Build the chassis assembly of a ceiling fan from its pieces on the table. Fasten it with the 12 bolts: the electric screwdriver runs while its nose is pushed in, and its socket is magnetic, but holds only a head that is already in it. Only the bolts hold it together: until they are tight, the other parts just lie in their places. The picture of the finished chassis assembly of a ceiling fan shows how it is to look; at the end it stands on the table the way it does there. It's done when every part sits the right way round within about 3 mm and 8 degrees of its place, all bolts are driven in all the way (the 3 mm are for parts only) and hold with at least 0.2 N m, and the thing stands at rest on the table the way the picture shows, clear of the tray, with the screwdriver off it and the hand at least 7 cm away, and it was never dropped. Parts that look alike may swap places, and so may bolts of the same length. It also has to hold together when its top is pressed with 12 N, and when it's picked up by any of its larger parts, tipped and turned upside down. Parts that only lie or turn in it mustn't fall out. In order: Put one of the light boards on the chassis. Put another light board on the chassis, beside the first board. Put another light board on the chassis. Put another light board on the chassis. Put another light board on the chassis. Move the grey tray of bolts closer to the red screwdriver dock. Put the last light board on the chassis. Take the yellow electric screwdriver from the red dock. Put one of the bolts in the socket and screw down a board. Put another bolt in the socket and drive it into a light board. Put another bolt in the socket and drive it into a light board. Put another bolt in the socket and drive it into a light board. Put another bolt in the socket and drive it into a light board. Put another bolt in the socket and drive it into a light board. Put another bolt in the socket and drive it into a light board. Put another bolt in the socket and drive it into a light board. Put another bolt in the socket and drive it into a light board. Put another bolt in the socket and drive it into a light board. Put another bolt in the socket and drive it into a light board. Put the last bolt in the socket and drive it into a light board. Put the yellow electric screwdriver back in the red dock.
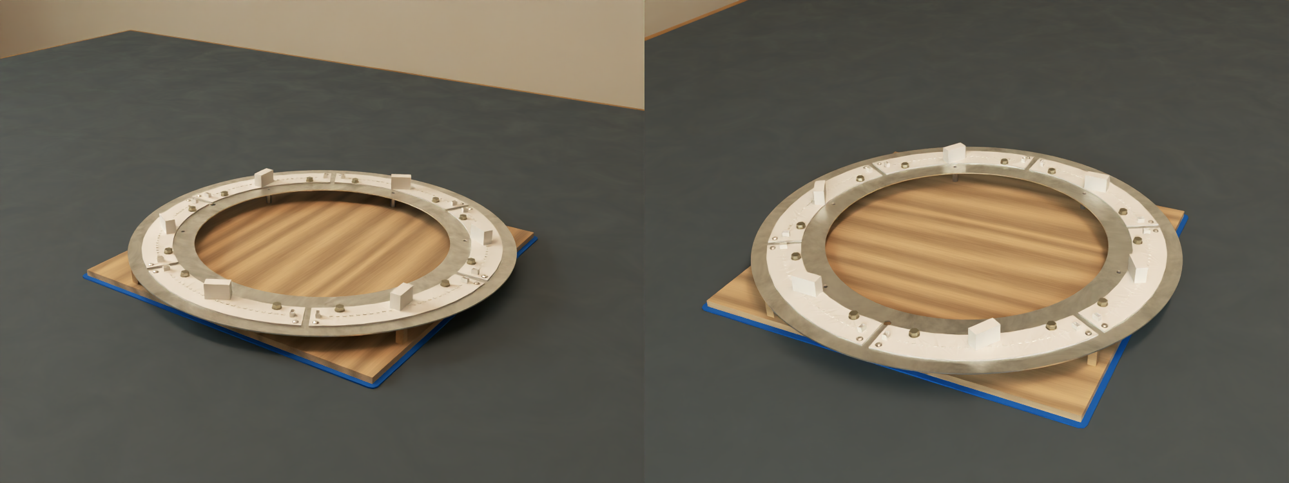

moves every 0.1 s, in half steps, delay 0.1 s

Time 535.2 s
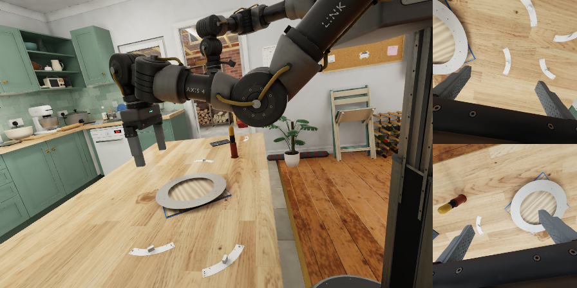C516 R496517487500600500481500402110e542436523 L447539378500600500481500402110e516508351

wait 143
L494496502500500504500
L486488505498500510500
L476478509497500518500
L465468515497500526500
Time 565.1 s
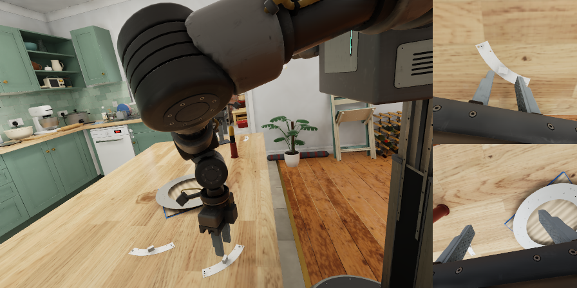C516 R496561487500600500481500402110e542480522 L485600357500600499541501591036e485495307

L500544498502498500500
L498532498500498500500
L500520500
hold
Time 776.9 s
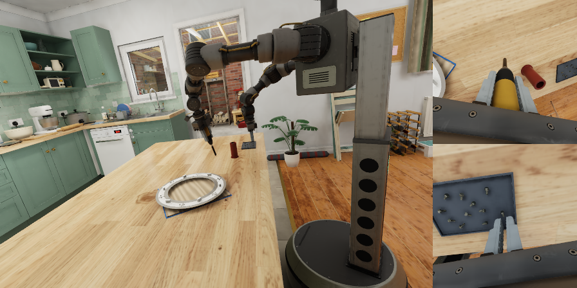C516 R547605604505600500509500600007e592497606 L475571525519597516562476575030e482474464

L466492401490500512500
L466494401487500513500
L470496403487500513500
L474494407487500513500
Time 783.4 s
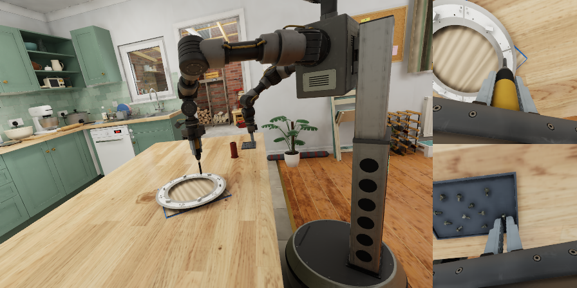C516 R547608603505600500508500600007e592500606 L462575485500600499565501576030e480474436

R500500500500500500503 L502500500
R500500500500500500503
R500500500500500500503
R498500500500500500497
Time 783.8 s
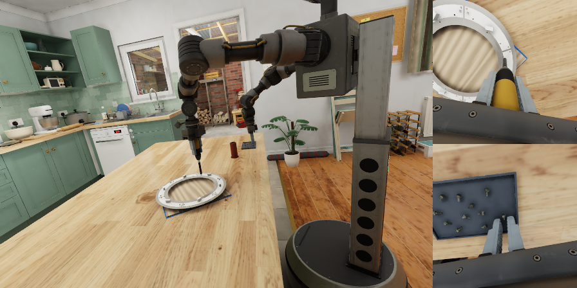C516 R547608603505600500508500600010e592500606 L462575485500600499565501576030e480474436

L502502500
R498500500
R498500502
hold
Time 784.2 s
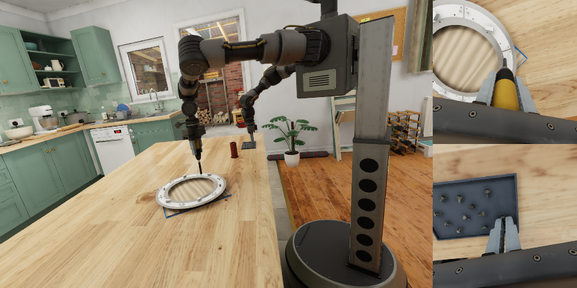C516 R546608603505600500508500600005e591500606 L462575485499600499565501576030e480474436

hold
R500500500500500500495
hold
hold
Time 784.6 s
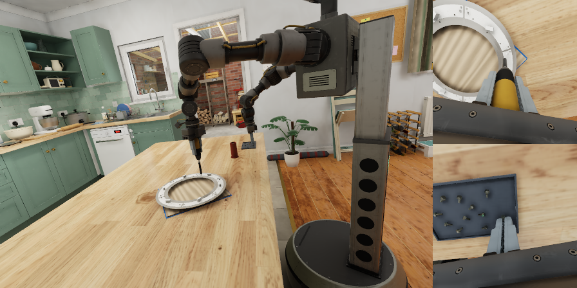C516 R546608603505600500508500600002e591500605 L462575485499600499565501576030e480474436

hold
hold
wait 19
R500496500 L502500502
R500490500500498502500 L502494502
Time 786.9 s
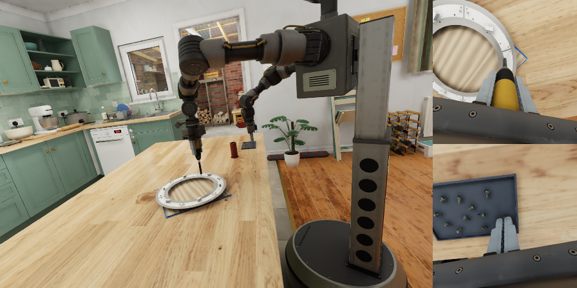C516 R546608603505600500508500600002e591500605 L462575485499600499565501576030e480474436

R498484494496494506500
R495480486492486512500 L500498500
R487480477487474519500
R481484469483464529500 L502500502
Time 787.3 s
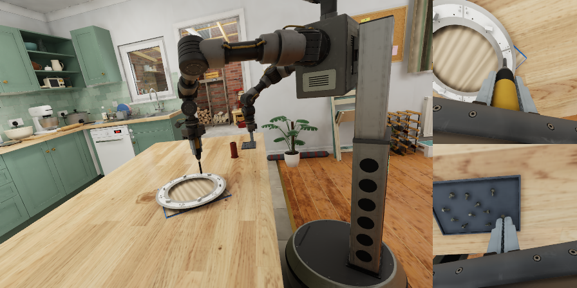C516 R545604601499600496500504600002e595497611 L462575485500600499565501576030e480474436

R478490463481460535500
R476492461480458539500 L500498502
R476492459482460541500 L498498500
R476490459486460543500 L498498498
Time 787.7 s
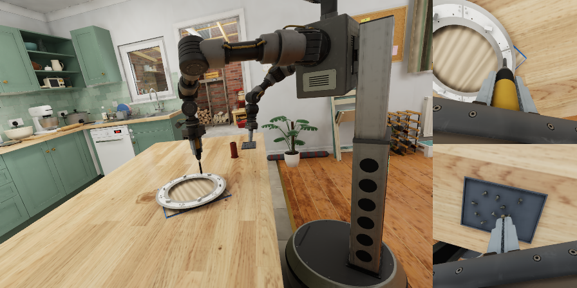C516 R541602595480596482472512595002e603497617 L462575485500600499565501576030e480474437

R478488463490462544500 L500498496
R479488465492466544500
R483490473495474536500 L502500496
R489494484497482524500 L504498498
